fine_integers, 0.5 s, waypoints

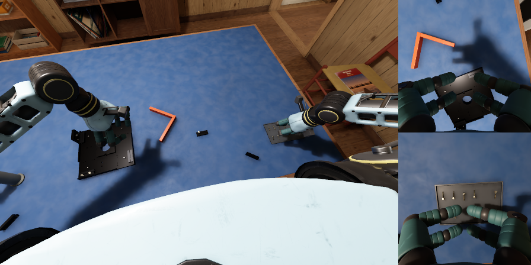R 315 -426 801, 21 -1 -98, -8 -100 0, 6, tips 19 -11 109, 19 11 109, -19 11 109, -19 -11 109. L 383 175 910, -7 -20 -98, -94 33 0, 26, tips 19 21 109, 19 -21 109, -19 -21 109, -19 21 109. Base. Camera 113 -15 1359, 43 -10 -90, -22 -97 0
31469,-42640,80102,31167,-1205,3269,623,1858,-1139,10942,1857,1104,10881,-1857,1103,10887,-1857,-1131,10901,38281,17491,90988,17139,-24176,1793,2584,1855,2109,10909,1857,-2095,10913,-1857,-2101,10935,-1857,2114,10906,0,0,0

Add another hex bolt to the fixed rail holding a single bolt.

36075,-43025,77591,31066,-2090,3196,643,1858,-1085,10972,1857,1101,10925,-1857,1103,10931,-1857,-1155,10918,38302,17460,90984,17213,-24204,1826,2538,1856,2112,10904,1857,-2101,10904,-1857,-2108,10926,-1857,2075,10895,4,-27,-2
